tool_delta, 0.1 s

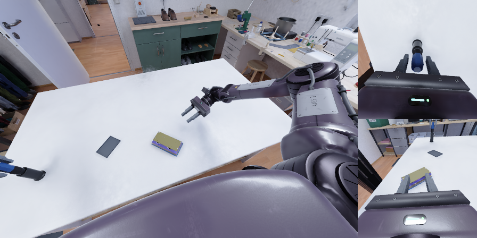R 40 506 383, -79 31 -53, -55 0 83, 40. L -695 501 123, 0 100 1, -33 0 94, 46. Base. Camera 651, 0 81 59, 100 0 0

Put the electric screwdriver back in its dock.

R500500500500500500500 L498500463500500500500 B500500500
